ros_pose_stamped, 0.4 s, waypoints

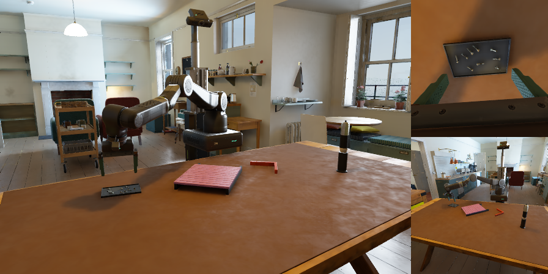R 395 -664 89, -21 4 -98, -23 -97 1, 110. Base. Camera 1463 -921 415, -84 51 -19, 52 85 -1
pose: {position: {x: 0.3950, y: -0.6644, z: 0.0888}, orientation: {x: -0.988, y: 0.114, z: 0.108, w: 0.010}}
gripper: {position: 0.1097}
base: {forward: 0.0000, left: 0.0000, turn_left: 0.000}

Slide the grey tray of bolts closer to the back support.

pose: {position: {x: 0.3912, y: -0.6632, z: 0.0775}, orientation: {x: -0.950, y: 0.301, z: 0.081, w: -0.004}}
base: {forward: 0.0000, left: -0.0001, turn_left: 0.000}
